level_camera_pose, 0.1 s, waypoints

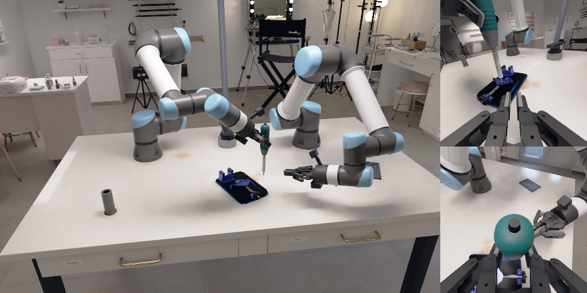R 151 549 1167, 63 67 38, 52 -1 -85, 35. L 263 680 1149, -85 20 49, 52 13 84, 10. Camera 785, -1 44 90, 100 3 0
R538637542563567538552499415035 L566670537415520549552513584010

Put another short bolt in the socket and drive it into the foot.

R533638544563567539553500415025 L570670539421522557561522576010
